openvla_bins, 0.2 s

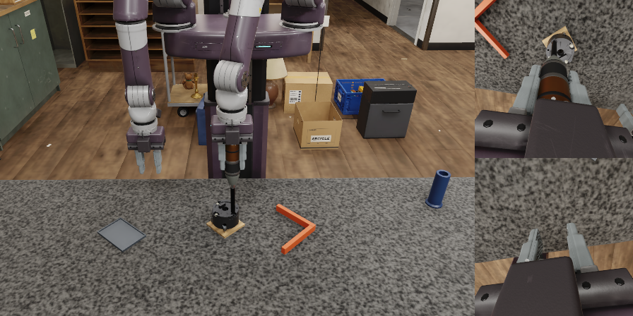R -247 28 1126, 0 85 53, -100 1 -1, 36. L -12 13 979, 0 84 54, -100 2 -2, 37. Base. Camera 748, 0 -85 -53

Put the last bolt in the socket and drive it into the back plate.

128 128 128 128 128 128 98 127 129 128 128 128 128 74 128 128 128
